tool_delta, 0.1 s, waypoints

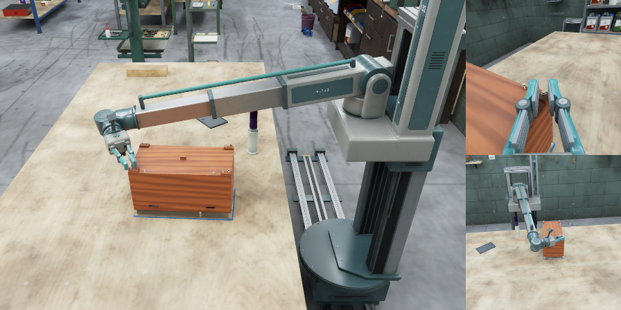R -311 704 1037, 49 13 -86, -87 2 -49, 12. Base. Camera 899, 0 55 84, 100 0 0

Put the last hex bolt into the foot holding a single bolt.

R511495494500499500503 B500500500
